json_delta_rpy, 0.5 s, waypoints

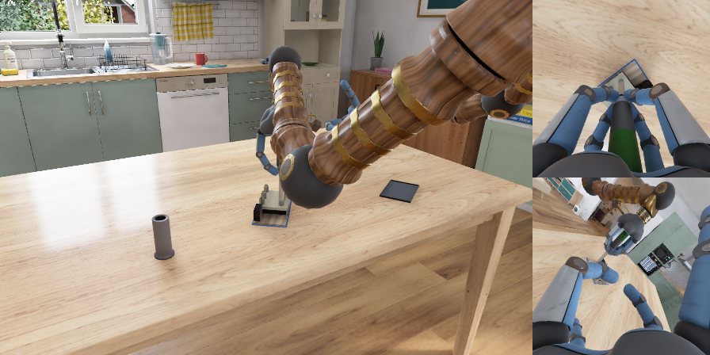R 713 -283 194, 0 100 0, 100 0 0, 19, tips 0 -19 162, 146 0 157, 0 20 163, -146 0 158. L 693 -5 140, -1 1 -100, -71 71 1, 17, tips 0 20 176, 18 0 176, -1 -17 175, -19 2 176. Base. Camera 19 726 524, 66 -65 -38, -70 -71 0

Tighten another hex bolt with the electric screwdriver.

{"right": {"position": {"x": 1.2, "y": 0.1, "z": -0.7}, "thumb": {"thumb_x": 0.0, "thumb_y": -0.1, "thumb_z": 0.0}, "index": {"index_x": -0.1, "index_y": 0.0, "index_z": 0.1}, "middle": {"middle_x": 0.0, "middle_y": 0.3, "middle_z": -0.6}, "ring": {"ring_x": 0.6, "ring_y": 0.0, "ring_z": 0.1}}, "left": {"position": {"x": -0.3, "y": 1.0, "z": 14.0}, "rotation": {"roll": 0.4, "pitch": 0.1, "yaw": 0.0}, "grip": 0.01, "thumb": {"thumb_x": 0.0, "thumb_y": -13.1, "thumb_z": -7.9}, "index": {"index_x": -22.9, "index_y": 0.2, "index_z": -14.9}, "middle": {"middle_x": 1.0, "middle_y": 20.5, "middle_z": -13.7}, "ring": {"ring_x": 22.1, "ring_y": -1.8, "ring_z": -14.2}}, "base": {"forward": -0.1, "left": 0.0, "turn_left": 0.0}}
